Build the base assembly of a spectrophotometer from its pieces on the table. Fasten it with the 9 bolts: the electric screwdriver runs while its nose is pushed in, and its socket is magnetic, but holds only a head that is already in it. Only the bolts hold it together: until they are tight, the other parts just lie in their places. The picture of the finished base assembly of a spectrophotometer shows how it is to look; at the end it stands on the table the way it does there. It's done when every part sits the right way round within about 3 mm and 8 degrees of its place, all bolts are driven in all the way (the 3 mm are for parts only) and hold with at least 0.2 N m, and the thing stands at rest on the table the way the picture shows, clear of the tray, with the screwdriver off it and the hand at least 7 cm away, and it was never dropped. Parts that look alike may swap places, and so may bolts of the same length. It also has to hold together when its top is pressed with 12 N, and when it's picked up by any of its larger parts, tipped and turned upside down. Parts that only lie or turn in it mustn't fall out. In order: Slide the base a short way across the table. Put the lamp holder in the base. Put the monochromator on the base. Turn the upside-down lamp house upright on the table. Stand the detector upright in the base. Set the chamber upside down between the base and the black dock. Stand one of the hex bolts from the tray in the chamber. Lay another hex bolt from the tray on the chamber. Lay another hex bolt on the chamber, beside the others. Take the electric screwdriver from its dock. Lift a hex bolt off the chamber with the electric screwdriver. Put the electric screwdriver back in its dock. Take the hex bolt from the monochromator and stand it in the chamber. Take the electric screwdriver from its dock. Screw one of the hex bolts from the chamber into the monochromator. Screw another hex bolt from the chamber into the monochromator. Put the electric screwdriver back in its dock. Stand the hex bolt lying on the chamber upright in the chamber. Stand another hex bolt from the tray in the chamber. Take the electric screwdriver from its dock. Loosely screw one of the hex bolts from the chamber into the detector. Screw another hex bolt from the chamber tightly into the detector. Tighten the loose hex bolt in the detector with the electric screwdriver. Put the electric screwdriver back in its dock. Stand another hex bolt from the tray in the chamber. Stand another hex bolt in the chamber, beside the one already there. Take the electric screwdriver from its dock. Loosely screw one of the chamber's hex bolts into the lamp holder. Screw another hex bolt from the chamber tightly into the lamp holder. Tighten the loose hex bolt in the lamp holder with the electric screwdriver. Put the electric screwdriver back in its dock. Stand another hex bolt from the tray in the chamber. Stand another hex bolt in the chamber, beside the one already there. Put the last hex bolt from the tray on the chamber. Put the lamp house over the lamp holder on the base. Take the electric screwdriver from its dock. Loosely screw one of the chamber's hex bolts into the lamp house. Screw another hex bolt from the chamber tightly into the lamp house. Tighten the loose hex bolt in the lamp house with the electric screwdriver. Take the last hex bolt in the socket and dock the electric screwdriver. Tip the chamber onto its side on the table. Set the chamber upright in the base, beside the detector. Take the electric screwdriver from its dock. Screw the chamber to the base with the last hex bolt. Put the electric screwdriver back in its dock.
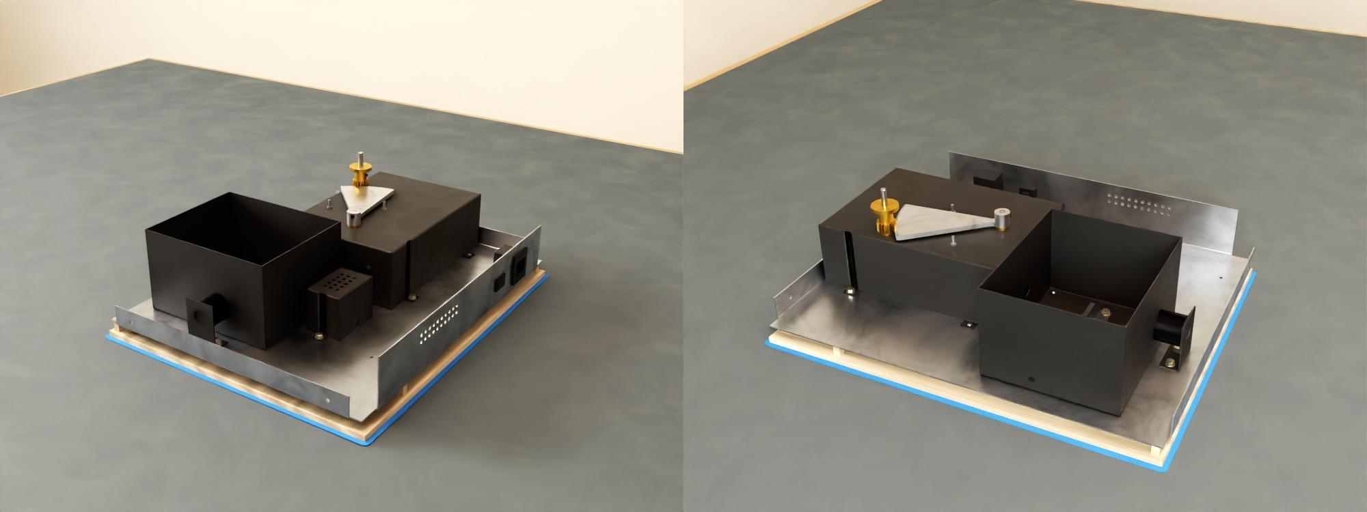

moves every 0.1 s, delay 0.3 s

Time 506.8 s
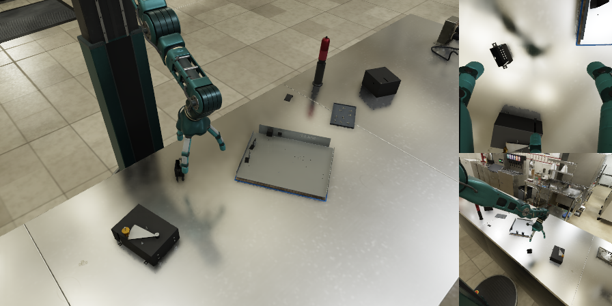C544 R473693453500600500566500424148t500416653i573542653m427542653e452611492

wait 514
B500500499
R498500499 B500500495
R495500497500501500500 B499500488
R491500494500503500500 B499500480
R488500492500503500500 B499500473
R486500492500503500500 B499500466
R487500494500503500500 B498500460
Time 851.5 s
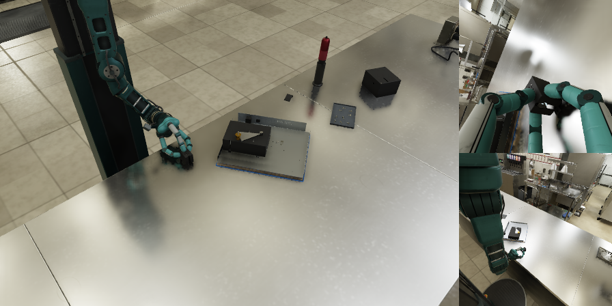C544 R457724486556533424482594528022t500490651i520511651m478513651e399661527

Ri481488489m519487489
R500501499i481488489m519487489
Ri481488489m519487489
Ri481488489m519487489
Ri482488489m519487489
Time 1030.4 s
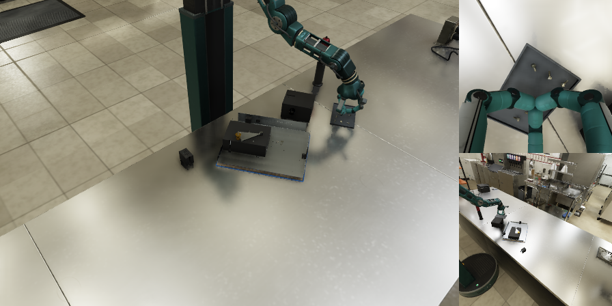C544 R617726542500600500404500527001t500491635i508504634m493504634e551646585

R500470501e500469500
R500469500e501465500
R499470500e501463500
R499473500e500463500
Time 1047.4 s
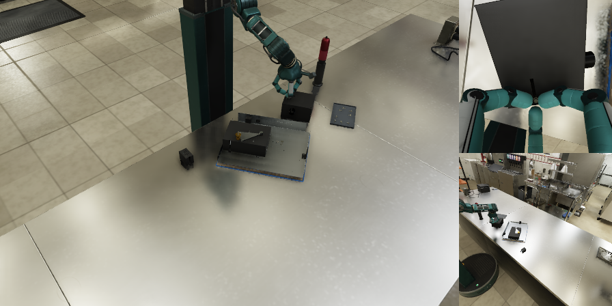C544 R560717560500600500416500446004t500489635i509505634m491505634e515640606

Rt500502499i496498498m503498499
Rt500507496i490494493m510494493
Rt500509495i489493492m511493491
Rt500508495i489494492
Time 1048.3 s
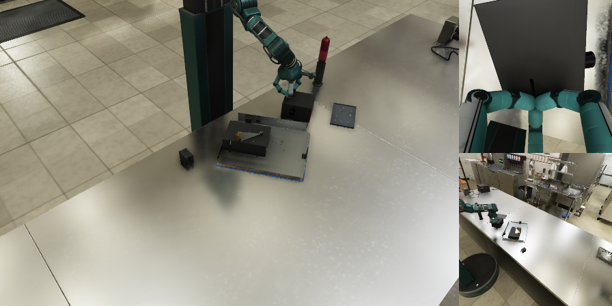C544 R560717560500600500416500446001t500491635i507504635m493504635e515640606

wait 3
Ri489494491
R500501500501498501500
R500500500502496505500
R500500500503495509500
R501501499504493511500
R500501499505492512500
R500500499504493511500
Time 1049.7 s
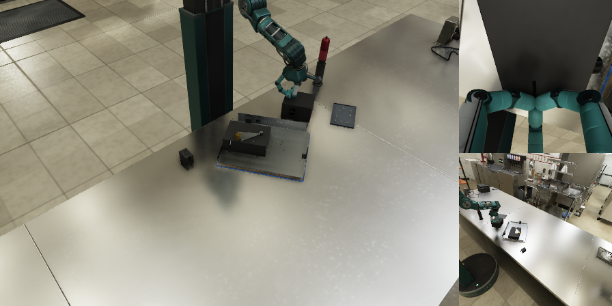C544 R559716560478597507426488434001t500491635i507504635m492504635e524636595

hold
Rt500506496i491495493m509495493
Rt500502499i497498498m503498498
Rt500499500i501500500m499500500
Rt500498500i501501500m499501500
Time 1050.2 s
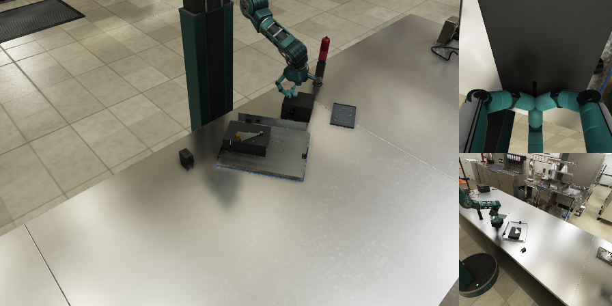C544 R559716560477597507426488434001t500491635i507504635m493504635e524636595

R499501500t500497500i502501500m498501500
Rt500497500i503502500m497502500
Rt500496501i504502501
Rt500496501i504502501
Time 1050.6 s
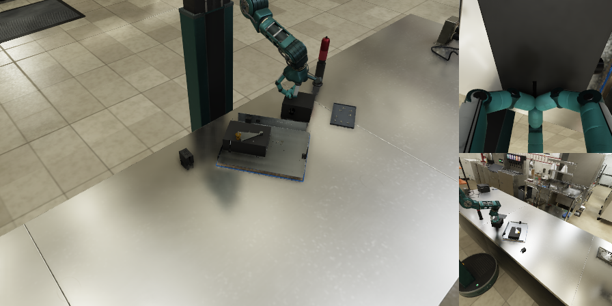C544 R559716560477597508426488434002t500490634i508504634m492505635e524636595

hold
Ri503502501
Rt500498502
Rt500498502i502501502
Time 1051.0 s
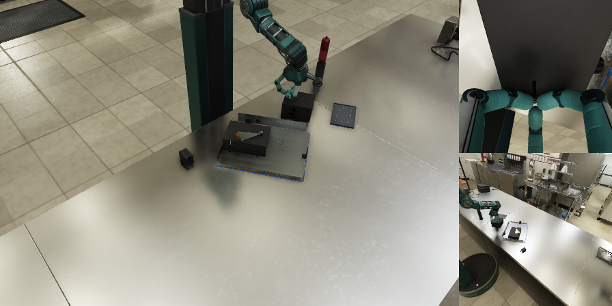C544 R559716560477597508426488434009t500487634i511506634m489506635e524636595

hold
R500497500
R501492500t500498502
R504484499t500500501m499501501
R506480498m498501501
R505486498
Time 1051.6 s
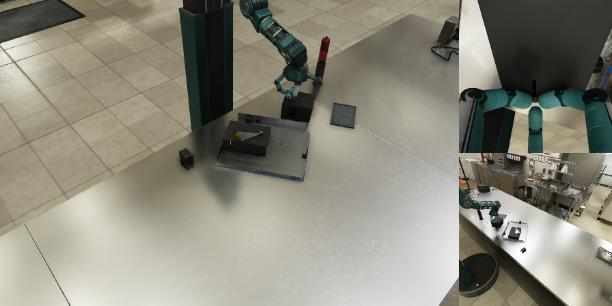C544 R559715560477597507426488434011t500485635i512507635m489506635e523637596

hold
R500499500
Ri501500501
hold
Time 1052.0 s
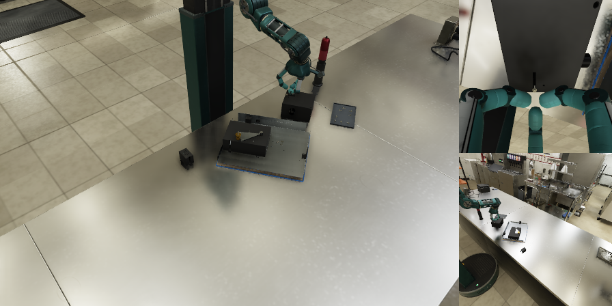C544 R561709559477597507426488434012t500485636i513507636m488507636e524637596

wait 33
R501500500
R506496499
R512490497500501499500t500499500m499501500
R520484495499501497500
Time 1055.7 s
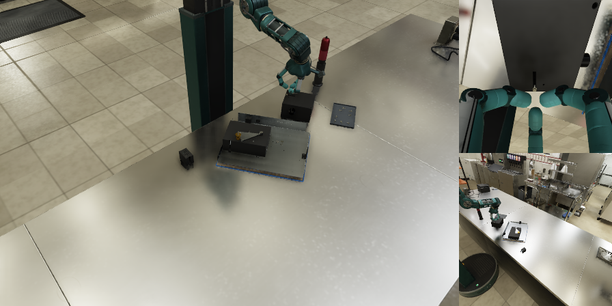C544 R561709559477597507426488434013t500485636i513508636m487507636e524637596

R527479493499501496500
R532475491499501496500
R535472490498501495500i501501500
R535472490498502495500
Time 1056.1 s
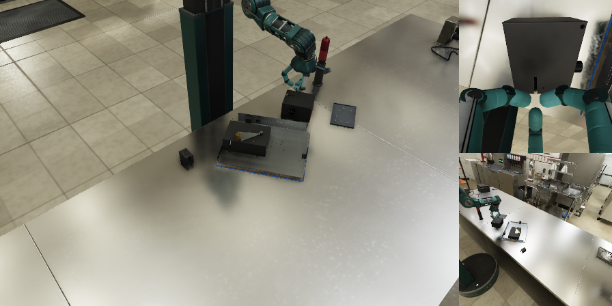C544 R569703557481598507425490435014t500484636i513508636m486508636e527635593

R535472490499502495500
R535472490499501495500
R536472490498501495500
R536472491498502495500
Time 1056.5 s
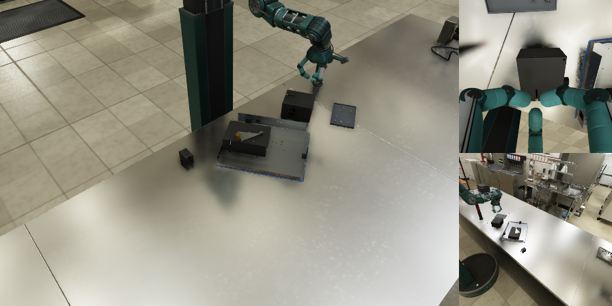C544 R584691552488599505423493437015t500484636i514508637m486508636e534631588

R535471491498502495500
R533473491499501495500
R530477492499501496500
R524482493499501497500
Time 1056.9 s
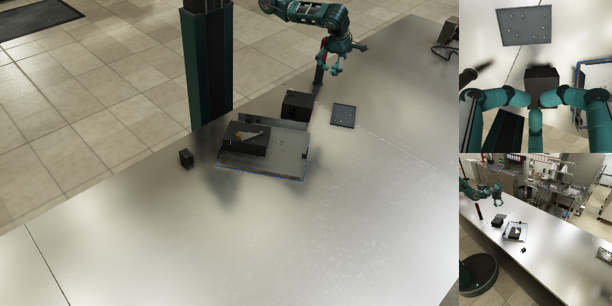C544 R599678547495600502421497439015t500484636i514508637m486508636e543626583

R518487495499501497500
R510492497
hold
hold
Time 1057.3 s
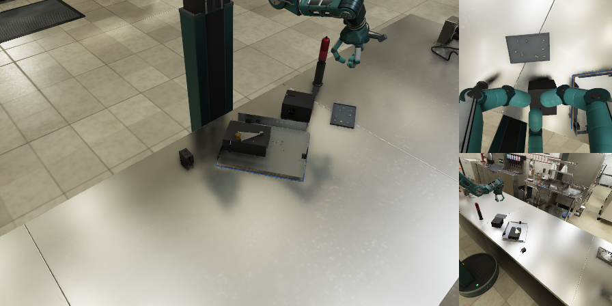C544 R610670544499600500420500440015t500484636i514508637m486508636e549620579

hold
hold
R500501500
R500505500
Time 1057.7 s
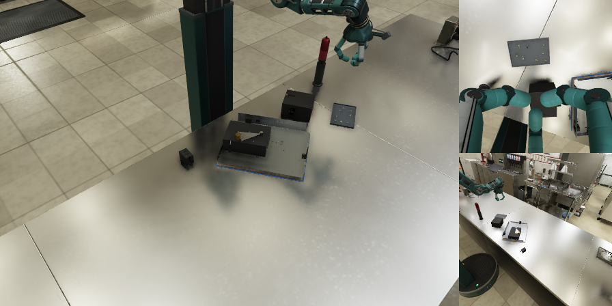C544 R611670544500600500420500440015t500484636i514508637m486508636e549619578

R500510500e500509500
R500515500e500517500
R500518500e501522500
R500522500e501524500
R500527500e500528500
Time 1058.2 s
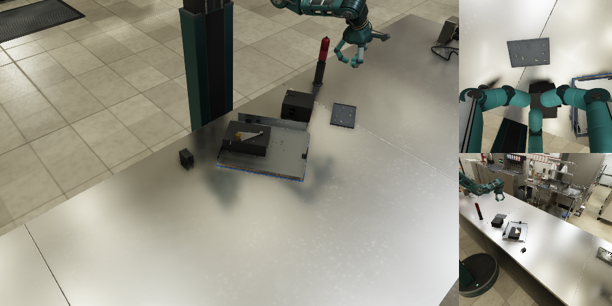C544 R611673544500600500420500440015t500484636i514508637m486508636e549623578

R500531500e500532500
R500533500e501536499
R500535500e501541499
R500536500e502547498
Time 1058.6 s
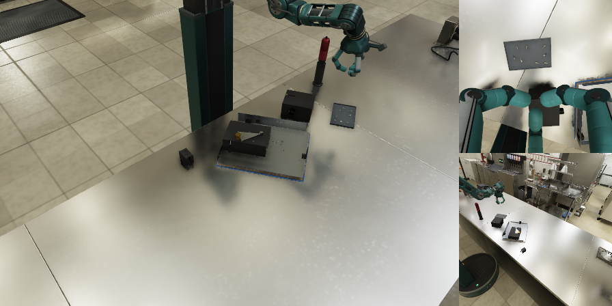C544 R611683544500600500420500440015t500484636i514508637m486508636e549633579

R501537499e503552498
R501536499e504556497
R501535499e504561496
R501533499e505564496
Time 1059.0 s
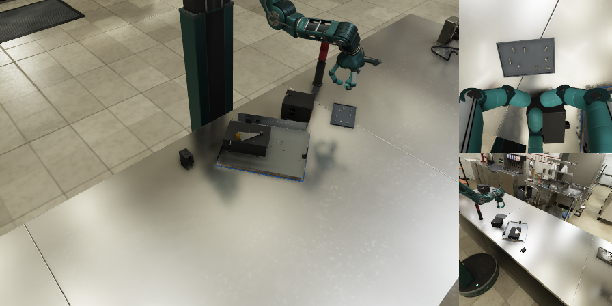C544 R611699544501600500420500440015t500484636i514508637m486508636e548644579

R501530499e506565495
R502526499e506565495
R502523498e507564494
R502519498e507560494
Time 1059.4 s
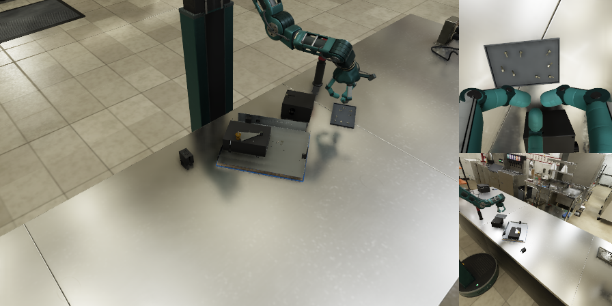C544 R611714544502600499420500440015t500484636i514508637m486508636e548655580

R502513498e507555494
R502508499e506547494
R501503499e506538495
Re505529495
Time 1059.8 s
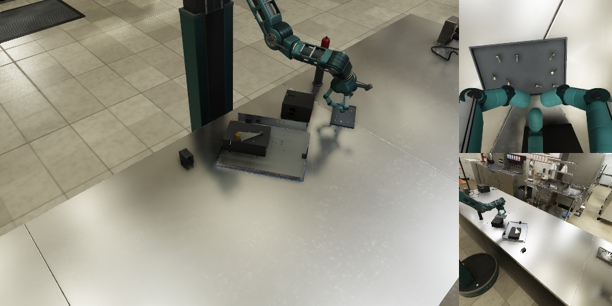C544 R611723544502600499420501440015t500484636i514508637m486508636e548664580

Re504520496
hold
hold
hold
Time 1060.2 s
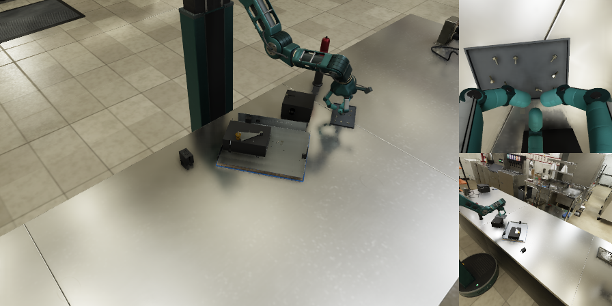C544 R611725544501600500420500440015t500484636i514508637m486508636e549673579

hold
hold
hold
hold
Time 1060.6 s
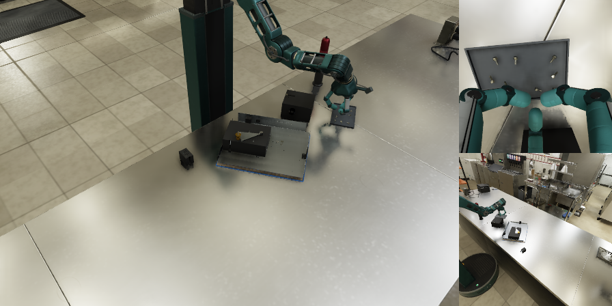C544 R611724544500600500420500440015t500484636i514508637m486508636e549674578

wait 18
R500503500500499500500t500501500i499499499m501500500
R500508500500498500500t500503499i496498498m503498498
R500512499500498500500
R500514499500497500500t500502499
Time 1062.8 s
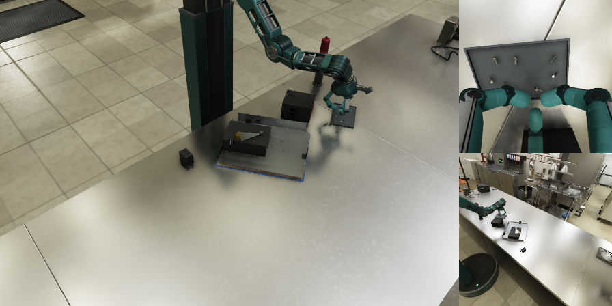C544 R611725544500600500420500439015t500484636i514508636m486508636e549674578

R500514499t500499501i501500501m499500502
R500510500
R500507500
R500505500
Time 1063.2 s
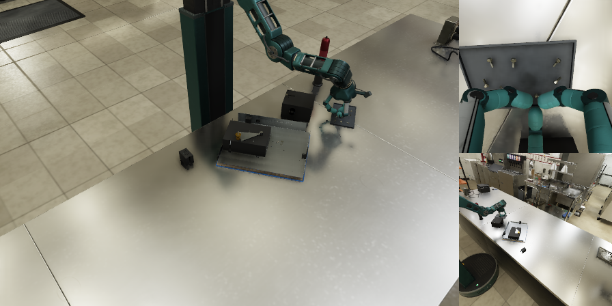C544 R611731544500600500423500437009t500487635i511506635m489506635e550673578

R500503500
hold
Rt500502500i499499501m502499500
Rt500501500i499500500m501499499
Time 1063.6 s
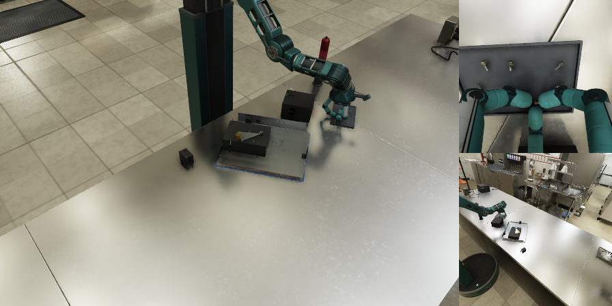C544 R611733544500600500423500437010t500486636i512507637m488507637e550673578

Rt500503499i497498498m504498498
Rt500503498i496498497
Ri497498498m503498498
Rm502499499
Rt500501500i499499500
Rm501499500
hold
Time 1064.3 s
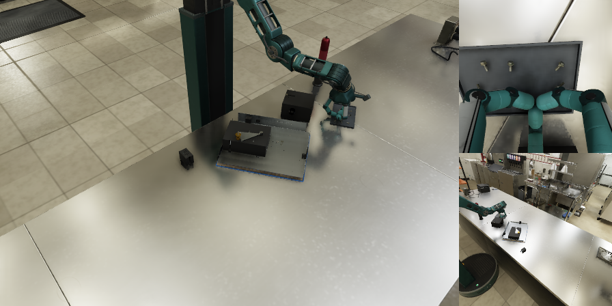C544 R611733544500600500423500437003t500489635i508505634m492505635e550673578

Rt500501500i499499500
Rm502499500
hold
Rt500501500i498499499m502499499
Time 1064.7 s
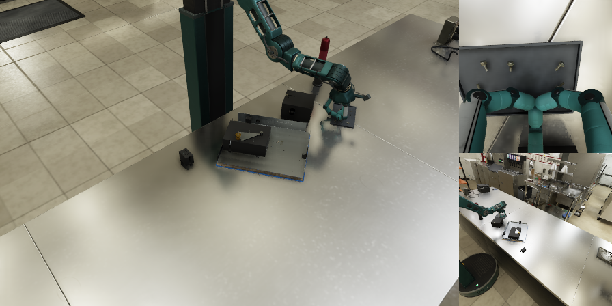C544 R611733544500600500423500437002t500490635i508505635m492504635e550673578

R501501500
R502501500
R503501501
R503501501
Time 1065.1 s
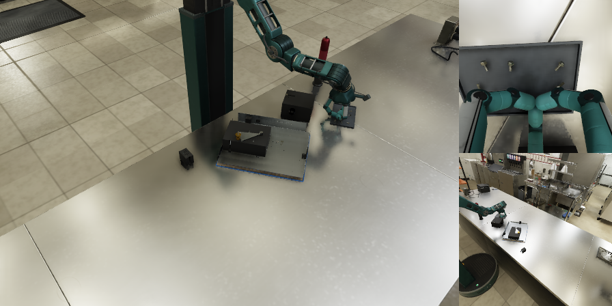C544 R611733544500600500423500437001t500490635i508505635m493504635e550673578

R503502501
R503502501i498499499
R502503501i499500500m501500500
R501504500t500499500i501500500m499500500
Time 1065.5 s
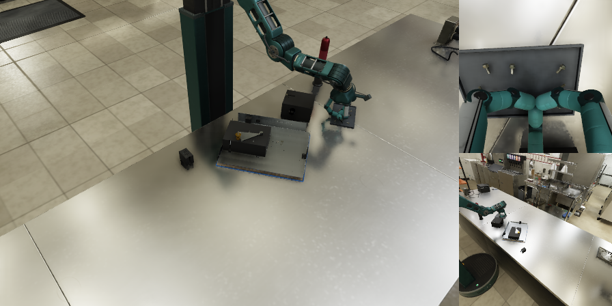C544 R612733544500600500423500437001t500491635i508505635m493504635e551672578

Ri501501500m499501500
Rt500498500i502501500m498501501
Rt500497500i502501500m497502501
Rm497502502
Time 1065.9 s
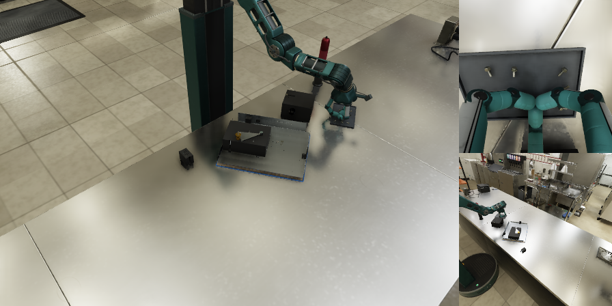C544 R613733544500600500423500437002t500490635i508505635m493504634e551672578

Rm496502502
Rm497502503
Rm497502503
Rt500500501
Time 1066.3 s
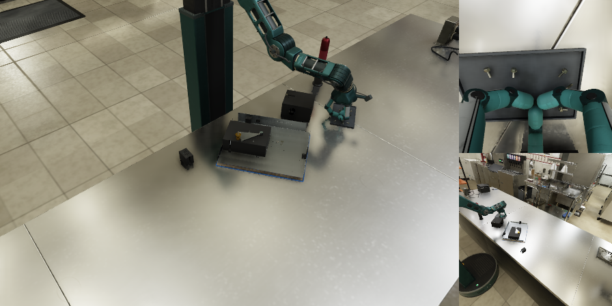C544 R613734544500600500423500437007t500487635i510506635m491505634e551672578

Rt500502499i497498498m502499500
Rt500505497i494496496m505497497
Rt500508495i490494493m510495494
Rt500508495i490494492m510494493
Ri490494493m509495495
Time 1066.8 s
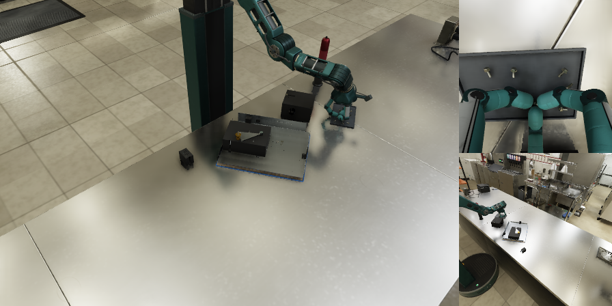C544 R613734544500600500423500437004t500489635i509505634m492505633e551672578

Rt500507496
Ri490494492
hold
Rm508495494
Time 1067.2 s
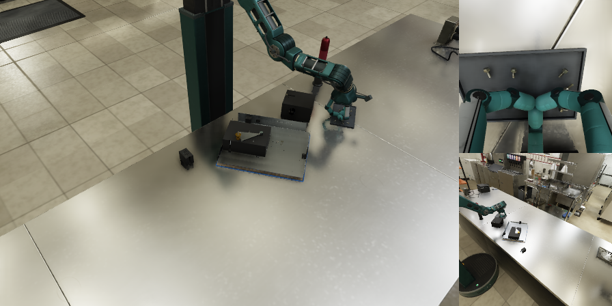C544 R613734544500600500423500437001t500490634i507504634m494504632e551672578

hold
hold
hold
Ri489494491
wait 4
